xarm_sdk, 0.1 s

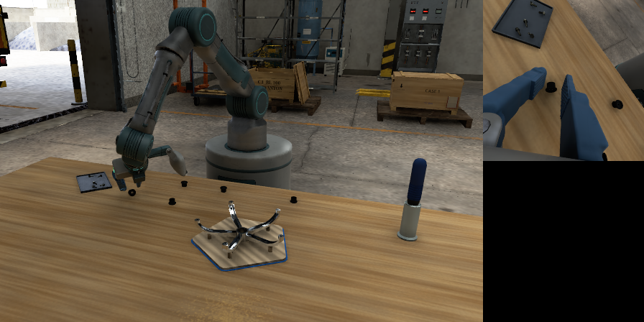R 441 -235 803, -57 -43 -70, -68 73 11, 31. Base. Camera 1384 407 1265, -90 -28 -34, -31 95 1
arm.set_servo_cartesian([440.9, -235.3, 802.9, 170.9, -44.8, -130.5])
arm.set_gripper_position(290)
base.move(0.0, 0.0, 0.0)

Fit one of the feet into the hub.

arm.set_servo_cartesian([440.1, -237.4, 793.6, 171.0, -44.7, -130.6])
arm.set_gripper_position(293)
base.move(-0.1, 0.1, 0.0)
